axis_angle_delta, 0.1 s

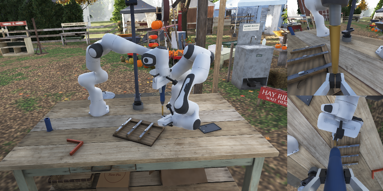R 418 190 331, 0 0 -100, 82 -58 0, 32. L 426 196 124, -75 -63 -19, -64 77 0, 2. Camera 1645 69 798, -93 -1 -38, 1 100 -5

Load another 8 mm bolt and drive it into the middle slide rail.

right position: 0.0 -0.1 -0.2; rotation: 0.17 -0.98 0.08 0.2; gripper: 0.0
left position: 0.0 0.0 0.1; rotation: -0.68 0.72 -0.14 0.1; gripper: 0.0
